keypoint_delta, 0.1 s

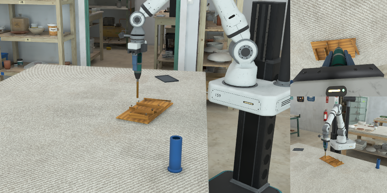R -33 379 1685, 0 100 0, 42 0 91, 35. Base. Camera 1335, 0 30 95, 100 -1 0

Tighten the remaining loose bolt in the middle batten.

R501500500504499508496499490
